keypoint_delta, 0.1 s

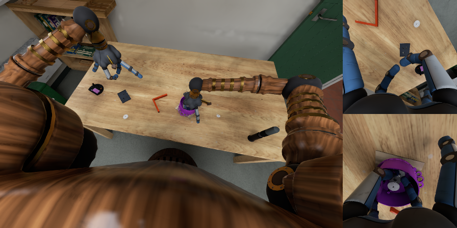R 152 778 423, 5 100 5, -94 7 -34, 13, tips 0 -16 179, 126 0 171, 0 17 179, -127 0 171. L -323 525 507, 0 100 -1, -18 -1 -98, 7, tips 0 13 163, 146 0 157, 0 -14 162, -144 0 160. Base. Camera 822, 0 90 43, 100 0 0

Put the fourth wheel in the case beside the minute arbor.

R501498499486500496511499505t500504498i500500500m500495497r500500500 L500500500501500505499500496t500499500i500500500m500500500r497500497 B500500500
